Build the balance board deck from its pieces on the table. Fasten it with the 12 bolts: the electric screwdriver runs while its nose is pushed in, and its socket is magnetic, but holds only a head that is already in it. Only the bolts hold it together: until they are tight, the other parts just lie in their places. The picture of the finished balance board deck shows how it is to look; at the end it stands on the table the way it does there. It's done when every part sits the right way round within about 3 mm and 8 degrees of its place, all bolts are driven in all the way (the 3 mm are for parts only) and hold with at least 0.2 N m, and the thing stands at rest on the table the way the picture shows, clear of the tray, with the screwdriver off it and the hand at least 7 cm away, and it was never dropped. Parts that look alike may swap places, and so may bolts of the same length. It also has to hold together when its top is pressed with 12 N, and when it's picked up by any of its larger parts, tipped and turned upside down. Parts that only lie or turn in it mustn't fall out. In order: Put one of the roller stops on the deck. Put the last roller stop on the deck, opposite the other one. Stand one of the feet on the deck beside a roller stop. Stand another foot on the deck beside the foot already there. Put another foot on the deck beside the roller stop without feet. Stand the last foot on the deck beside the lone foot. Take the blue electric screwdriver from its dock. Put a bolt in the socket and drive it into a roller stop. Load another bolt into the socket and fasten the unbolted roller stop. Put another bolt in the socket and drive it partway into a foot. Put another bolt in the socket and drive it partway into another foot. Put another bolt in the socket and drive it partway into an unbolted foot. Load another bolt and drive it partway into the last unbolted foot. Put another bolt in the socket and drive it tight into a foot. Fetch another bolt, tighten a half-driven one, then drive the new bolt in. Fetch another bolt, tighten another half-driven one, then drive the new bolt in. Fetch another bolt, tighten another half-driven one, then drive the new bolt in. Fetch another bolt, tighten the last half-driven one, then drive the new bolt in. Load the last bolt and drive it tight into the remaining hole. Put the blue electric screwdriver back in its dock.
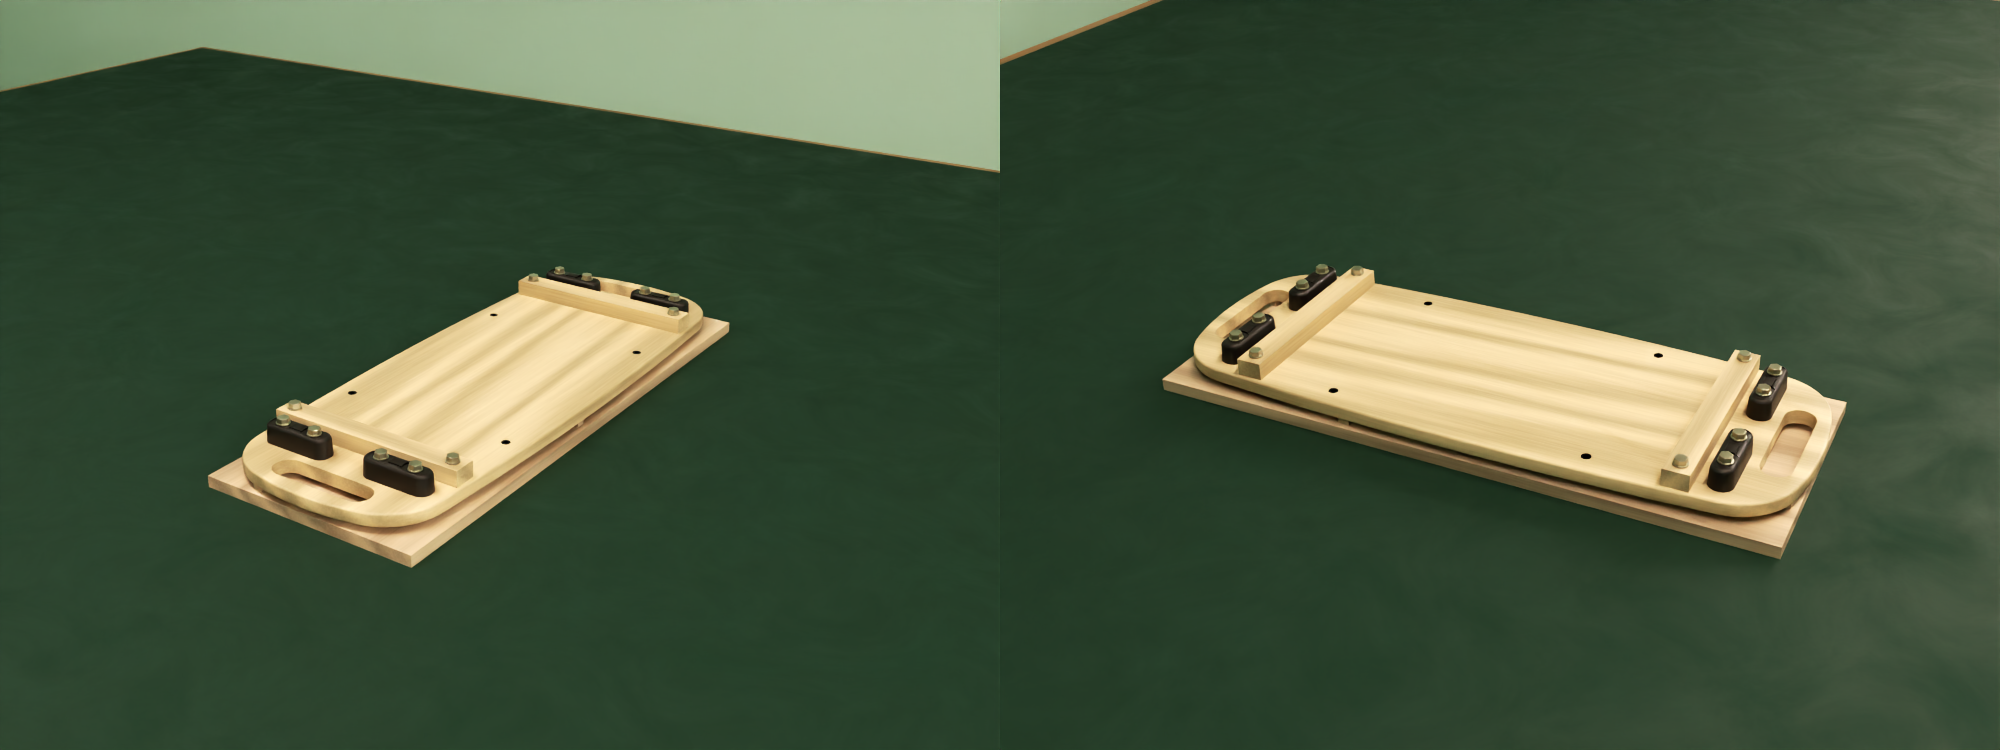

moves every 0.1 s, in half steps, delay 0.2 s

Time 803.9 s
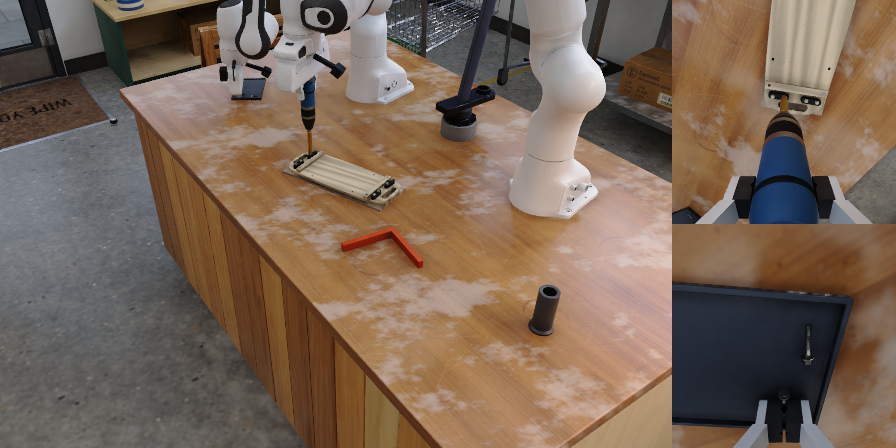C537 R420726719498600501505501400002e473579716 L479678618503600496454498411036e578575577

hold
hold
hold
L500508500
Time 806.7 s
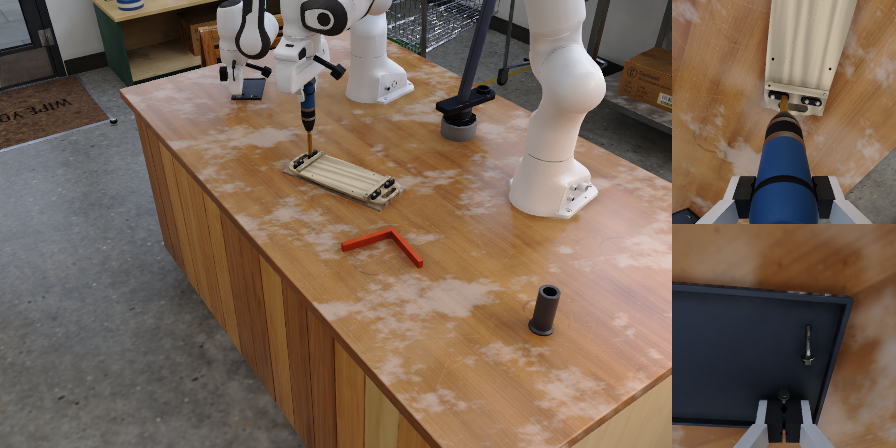C537 R420726719498600501505501400002e473579716 L479679618503600496454498411036e577575577

hold
hold
hold
hold
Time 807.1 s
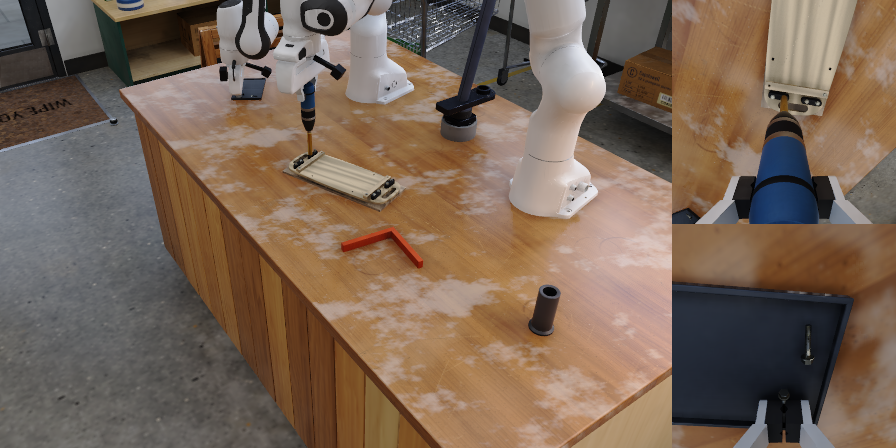C537 R420726719498600501505501400002e473579716 L479679618503600496454498411036e577575577

hold
hold
hold
L502504499
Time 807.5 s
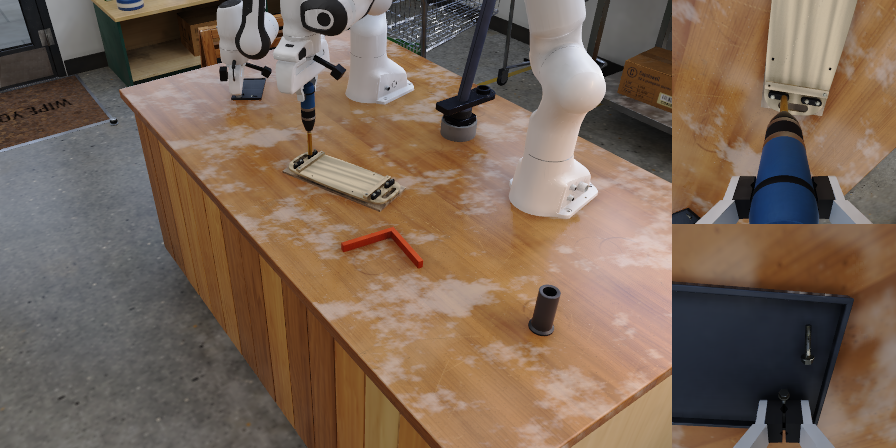C537 R420726719498600501505501400002e473579716 L479679618503600496454498411036e577575577

L502502496501500502500
L506502491505500504500
L510502483511500505500
L515502477516500508500
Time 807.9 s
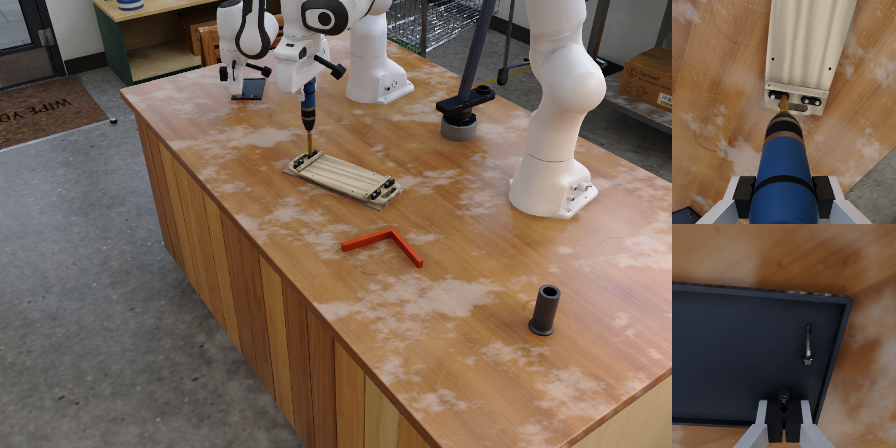C537 R420726719498600501505501400002e473579716 L480679617503600497454499411036e578575577

L518506470520500511500
L518508467520500511500
L518510467521500509500
L520512469521500509500
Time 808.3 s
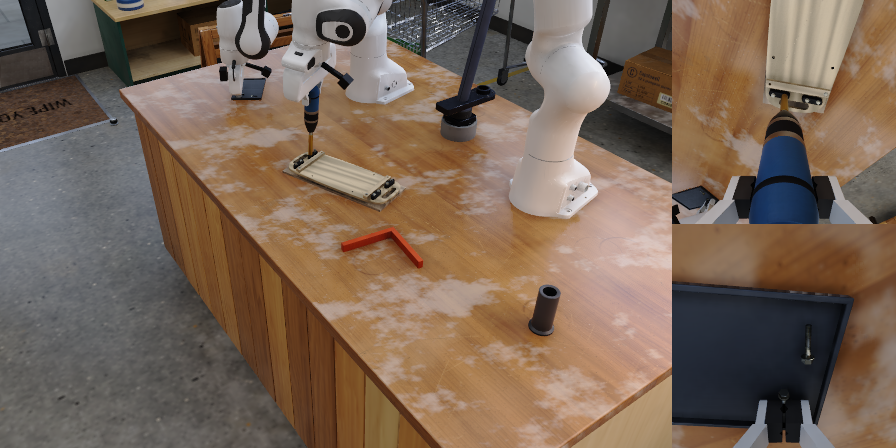C537 R420726719498600501505501400002e473579716 L483679612495599511454507412036e584571574

L520514469521500509500
L520516469519500509500
L520518469519500509500
L518520470520500508500
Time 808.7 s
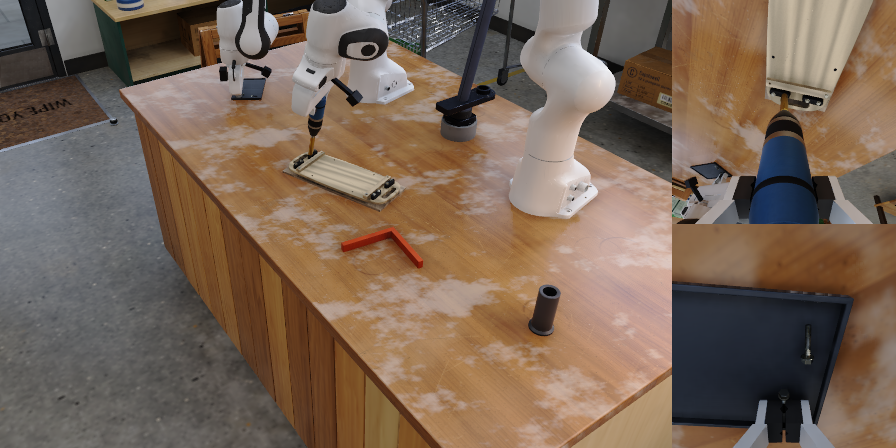C537 R420726719498600501505501400002e473579716 L486681605486595528453518414036e589569572

L518516473517500507500
L515510480512500506500
L512506486507500503500
L507502493504500499500
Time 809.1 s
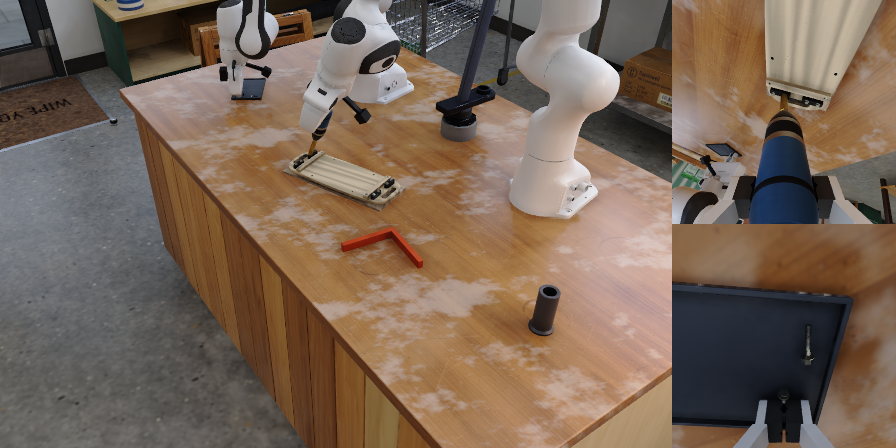C537 R420726719498600501505501400002e473579716 L490683599478588542451527417036e591568570

L503496498502502499500
L500490500
L496482508495500496500
L492472523487500492500
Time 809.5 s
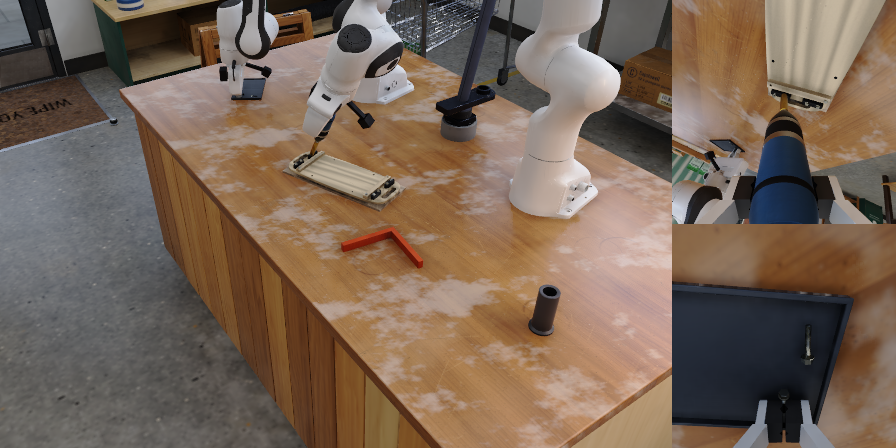C537 R420726719498600501505501400002e473579716 L491684598477587544450529418036e592568570

L486464542478500486500
L481464556468500483500
L478468562466502483500
L477478568464502481500
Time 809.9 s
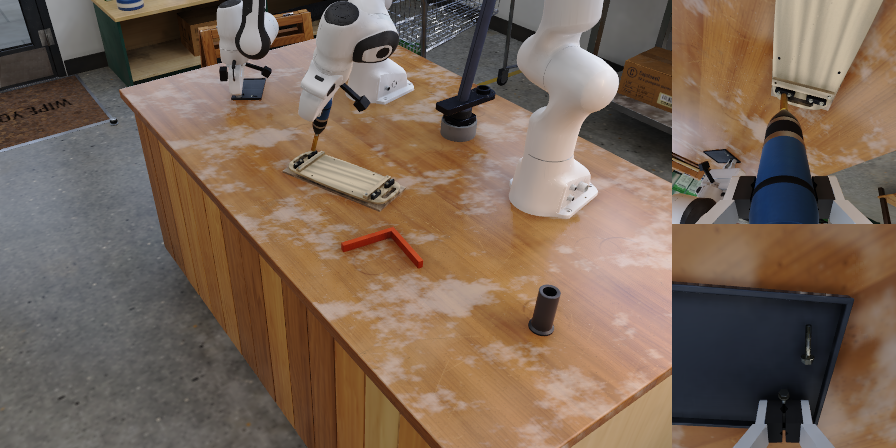C537 R420726719498600501505501400002e473579716 L489678604485593532453522415036e594567572

L476486563467500482500
L479494557470502485500e451524520
L483498542477502489500
L490502524488500494500
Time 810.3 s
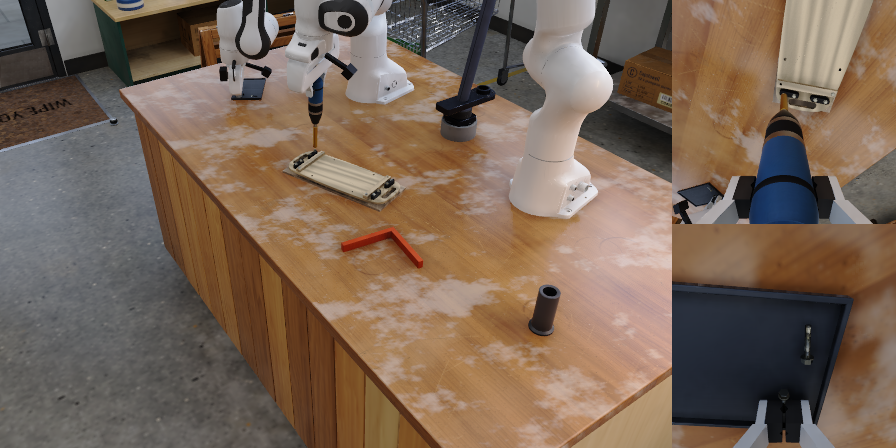C537 R420726719497600501505501400002e473579716 L484674617499600506455505411036e587570574

L494504509496500498500
L501504504
L502500503499500498500
hold
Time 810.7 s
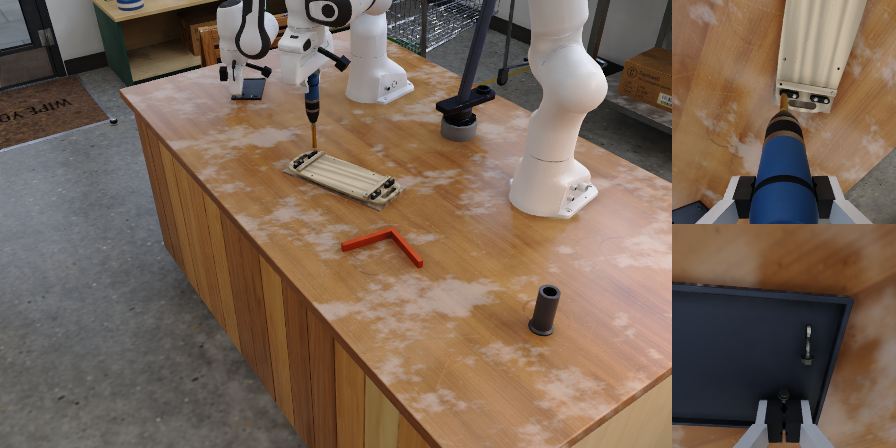C537 R420726719498600501505501400002e473579716 L482675622503600497454499411036e580574577

hold
hold
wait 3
L500498500498500501500
hold
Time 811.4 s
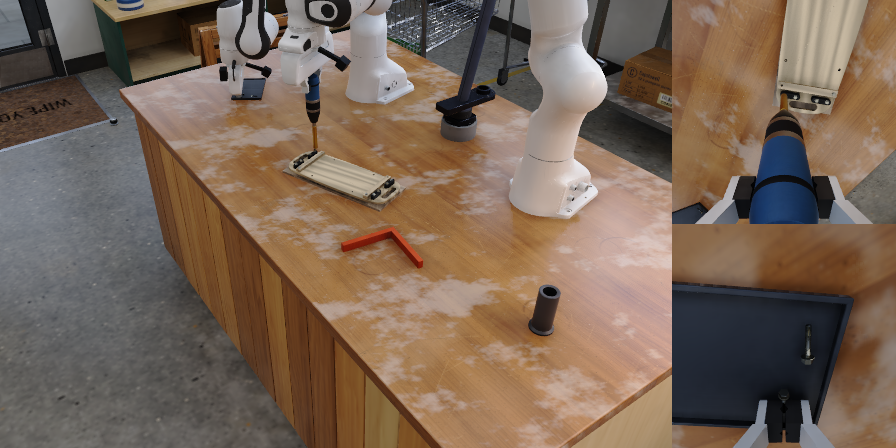C537 R420726719498600501505501400002e473579716 L482675622504600497454499411036e580574577

hold
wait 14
L497500500
L497504500502500499500
L497506500
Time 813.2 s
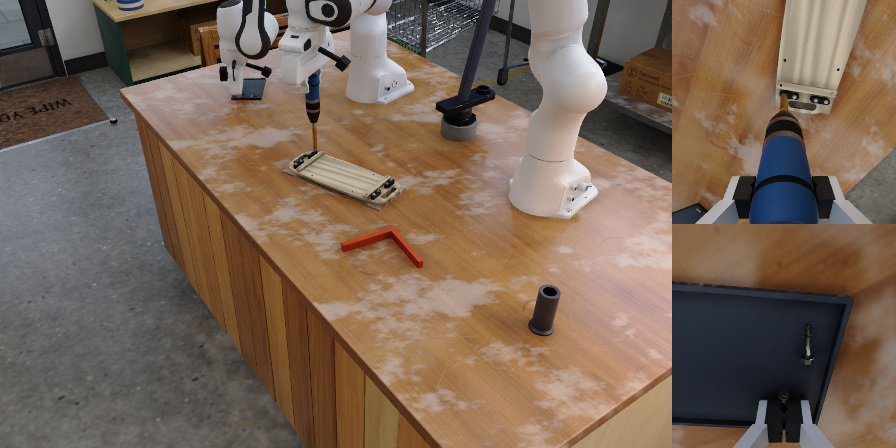C537 R420726719498600501505501400002e473579716 L482675622503600496454498411036e580574577

L497506500
L498506501
L500506500
L502508499
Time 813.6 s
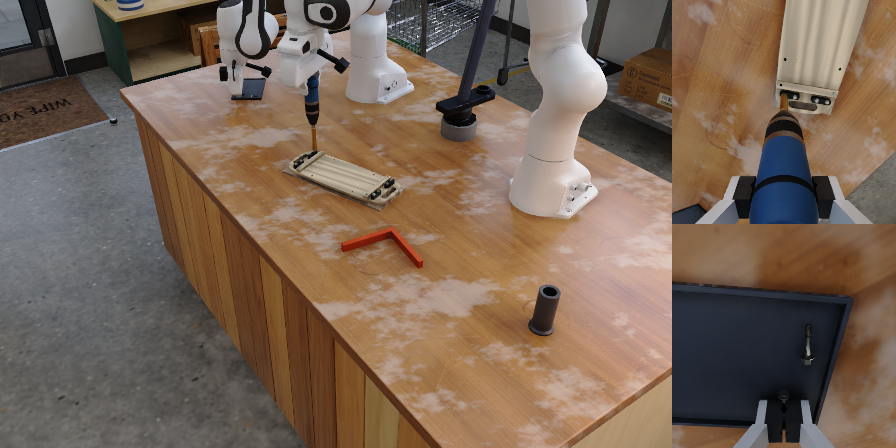C537 R420726719498600501505501400002e473579716 L482677622504600497454499411036e579574577

L502510499
L500506500
hold
L500506500
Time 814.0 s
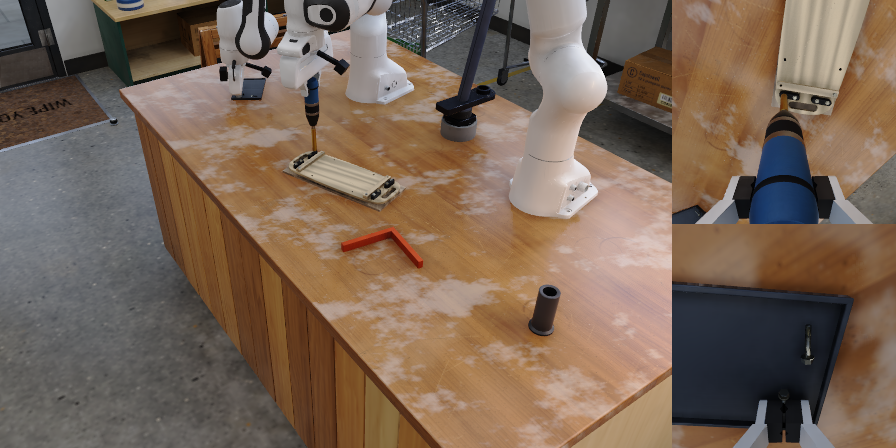C537 R420726719498600501505501400002e473579716 L482678622504600497454499411036e578575577

hold
L502508499
hold
hold
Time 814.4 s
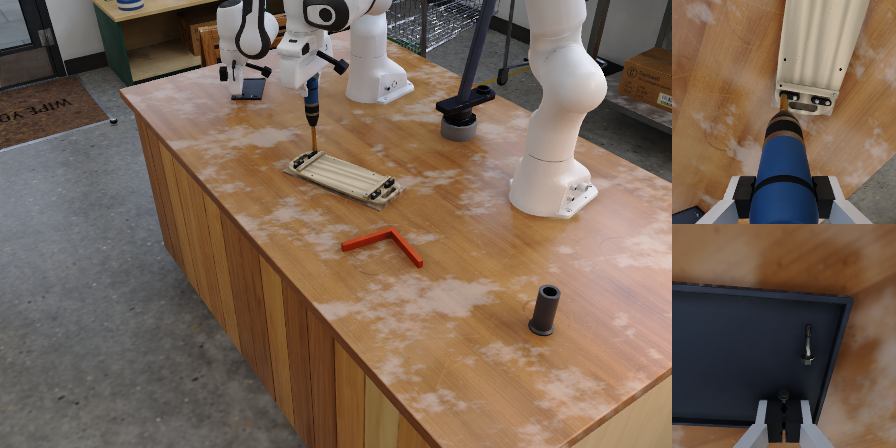C537 R420726719498600501505501400002e473579716 L481678622504600497454499411036e578575577

hold
hold
L500508500
hold
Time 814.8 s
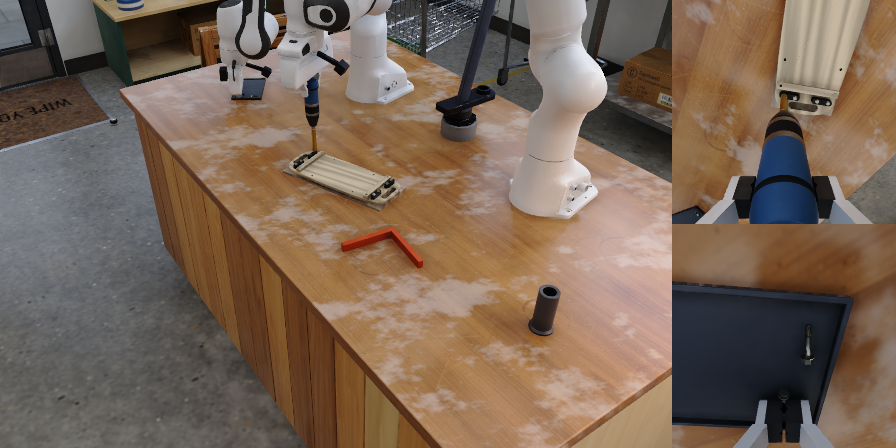C537 R420726719498600501505501400002e473579716 L482678622504600497454499411036e578575577

hold
hold
L502506499
hold
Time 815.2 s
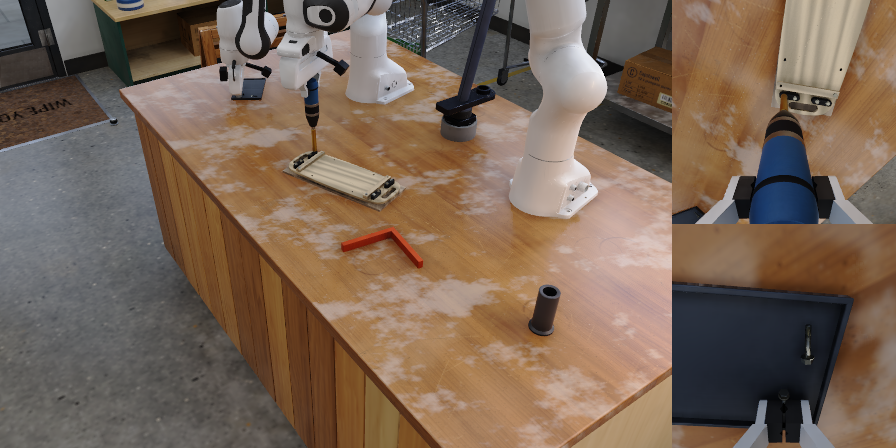C537 R420726719498600501505501400002e473579716 L481678622504600497454499411036e578575577

L502506499
L502508499
hold
hold
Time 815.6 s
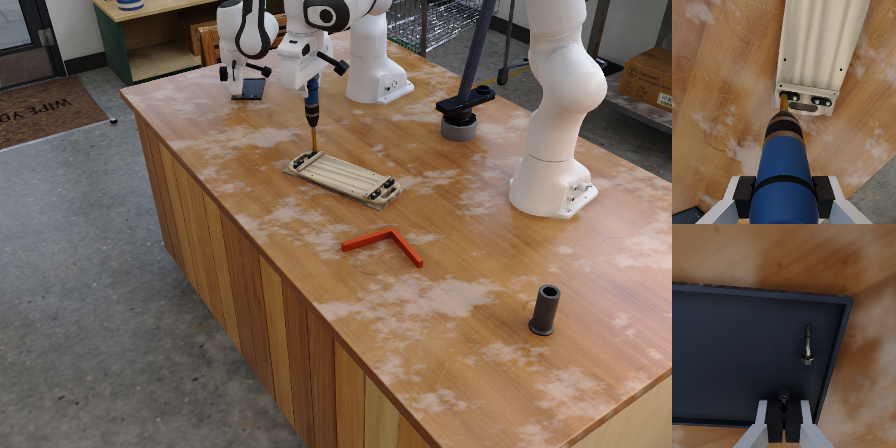C537 R420726719498600501505501400002e473579716 L482678622504600497454499411036e578575577

hold
hold
hold
hold
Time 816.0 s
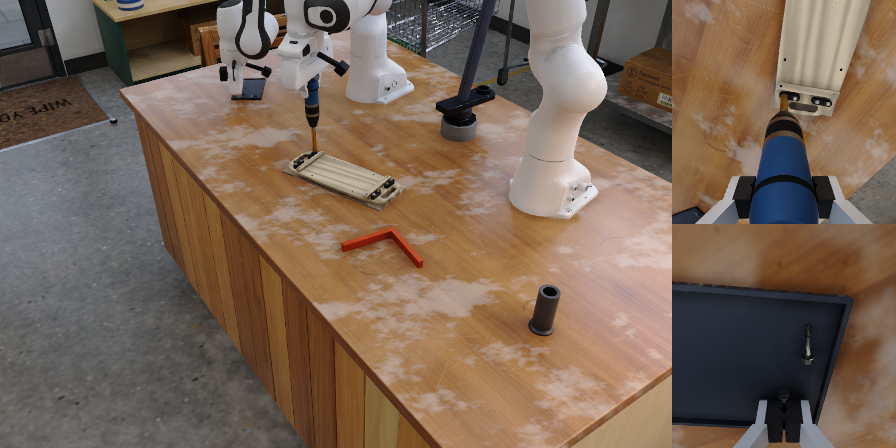C537 R420726719498600501505501400002e473579716 L482679622504600497454499411036e578575577

L500508500
hold
hold
hold
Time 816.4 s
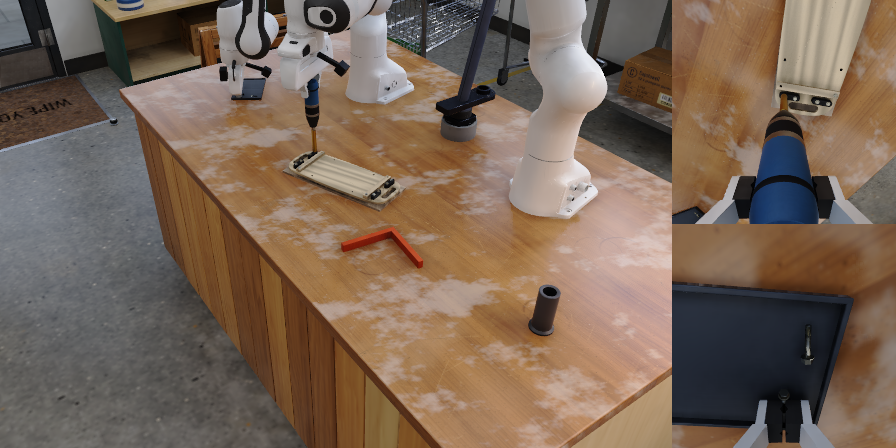C537 R420726719498600501505501400002e473579716 L482679622504600497454499411036e578575577

hold
hold
L500508500
hold
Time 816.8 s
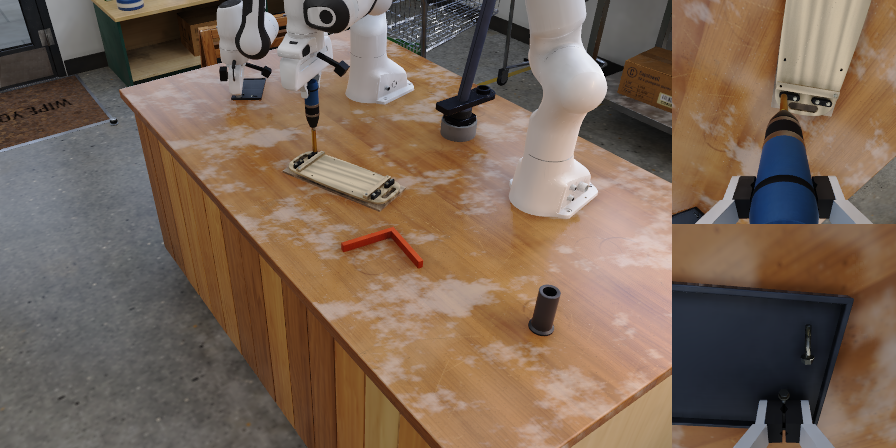C537 R420726719498600501505501400002e473579716 L482679622504600497454499411037e578575577

L502508499
L502508499
L500510497
hold
L502510499
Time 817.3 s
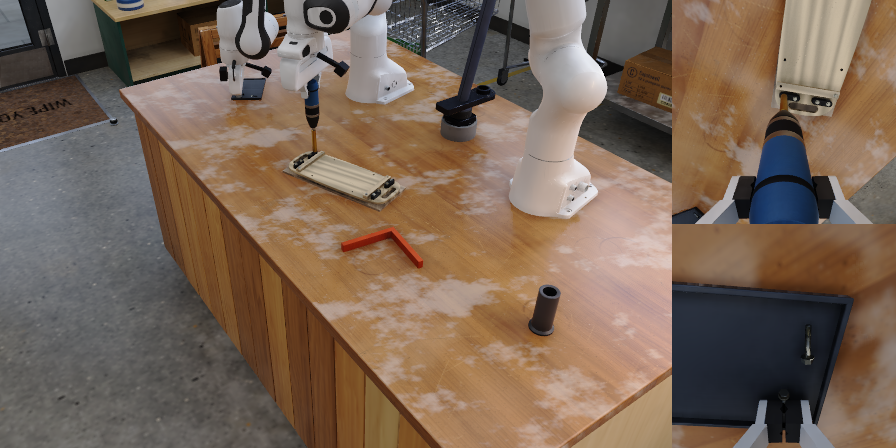C537 R420726719498600501505501400002e473579716 L482679622504600497454499411037e578575577

hold
hold
L500508500
hold
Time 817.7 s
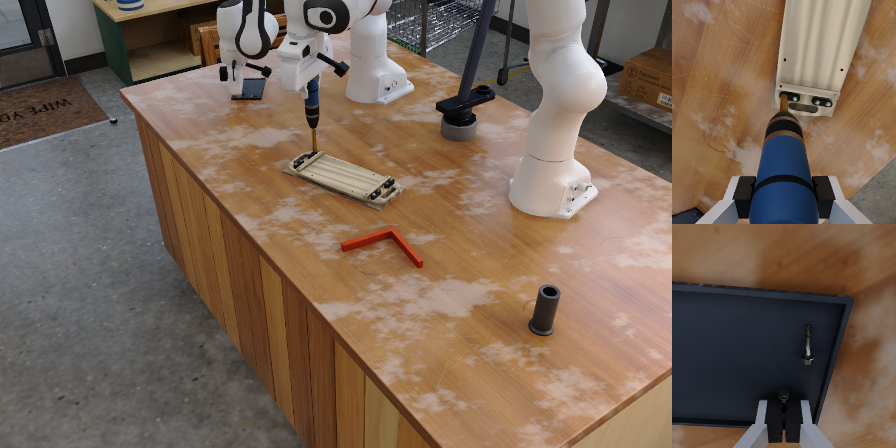C537 R420726719498600501505501400002e473579716 L482679622504600497454499411037e578575577

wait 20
L502508499
L502504499
R501496502 L502502496501500502500
R501490502 L505500489505500504500
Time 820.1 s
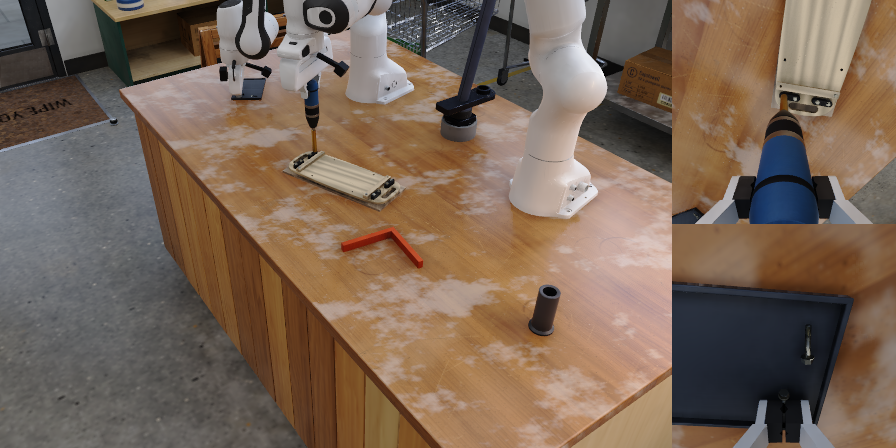C537 R420726719498600501505501400002e473579716 L481679622504600497454499411037e577575577

R499480498 L511500480512500506500
R500470493500500497500 L516502474517500510500
R502460482500504493500 L521506471518500512500
R506454464500508486500 L520506469520500511500
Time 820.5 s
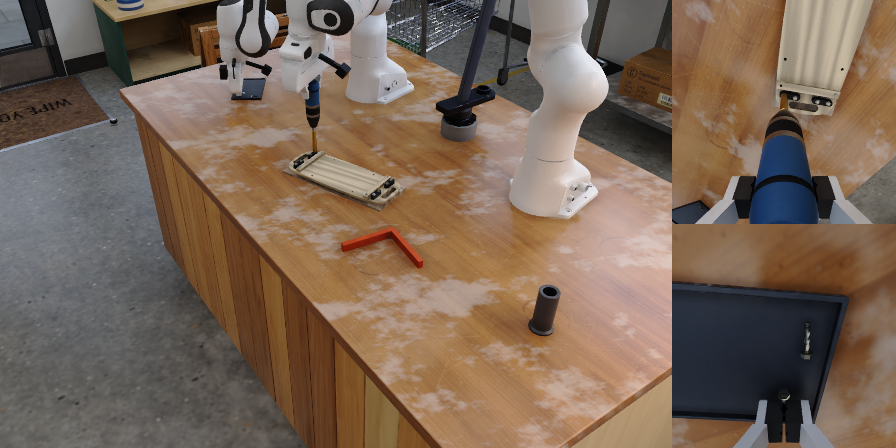C537 R420724719498600501505501400002e475577716 L482678619501600502454503411037e580573575

R514450444499512478500 L518508467521500509500
R520450424500516473500 L518512467521500509500
R524452412498520467500 L520514469520500508500
R525454404496520463500 L520516469520500508500
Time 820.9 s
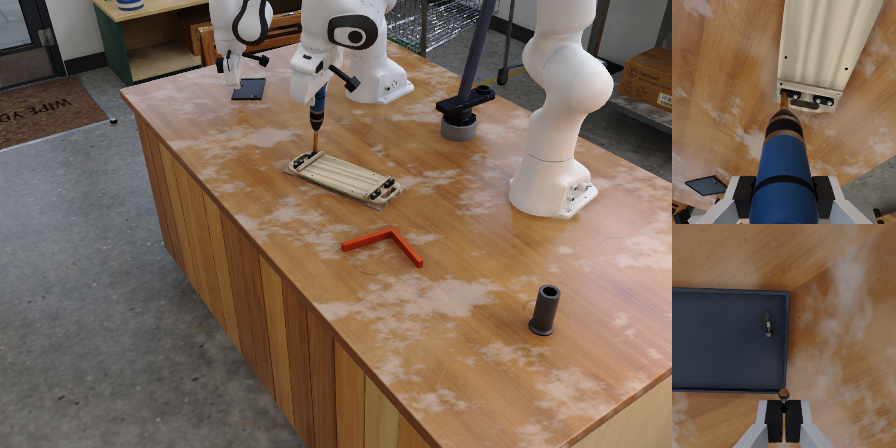C537 R422714711507600500499500400002e485572714 L486679613491598519453513413037e588569573

R525458401495520462500 L520518469520500508500
R526460398492522461500 L520518469520500508500
R525464397491522460500 L518516473517500507500
R521468392489522461500 L514510482511500505500
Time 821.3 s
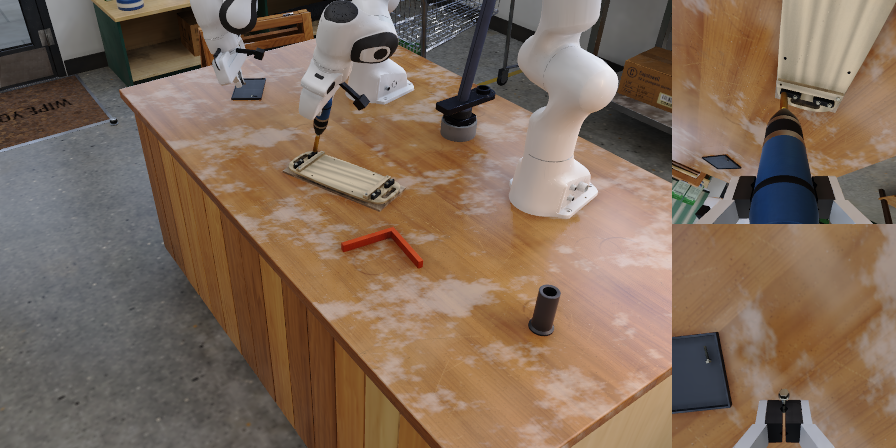C537 R427705692531595496484501401002e490570711 L490682606482592535452523415036e592568572

R520476390488522462500 L510504490506500501500
R520482393485524462500 L507500495503502500500
R521488392483524463500 L502496496
R520494390482524464500 L500488500
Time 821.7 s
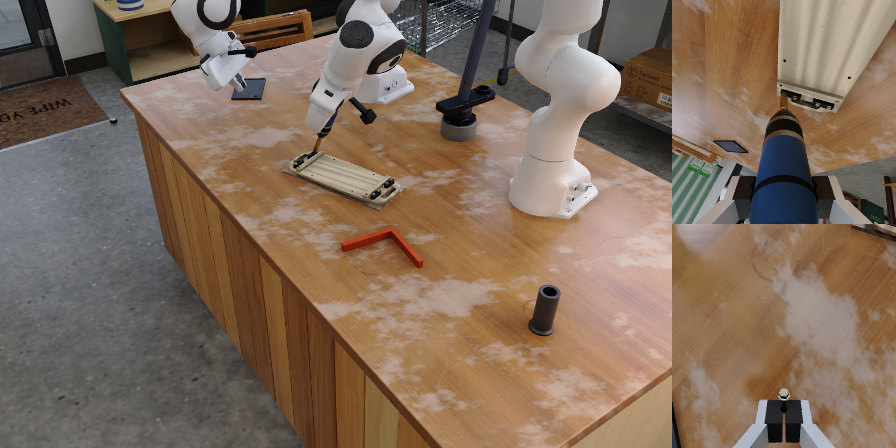C537 R431698669554583484468502405002e486572706 L493684602477587544450529418036e593567571

R519498388479524463500 L495478496499498498500
R517502390479526463500 L488468494498496497500
R517506390477526465500 L473458490491492491500
R517512392477526467500 L456450487487488485500
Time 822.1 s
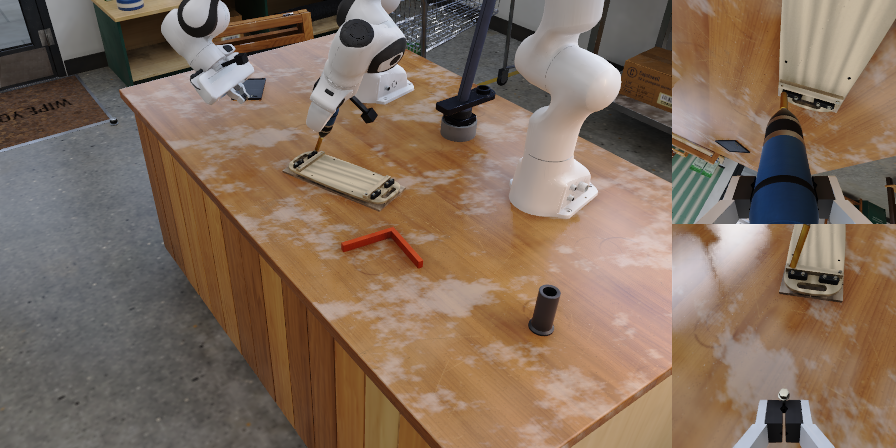C537 R436696646569563465453502412002e478579700 L493682601478587544451529418036e595567571

R519518396475526469500 L441446483482482481500
R519520396474526470500 L428444482478476476500
R518522401476524473500 L420444488478468476500
R517520414479520478500 L415442491478458479500
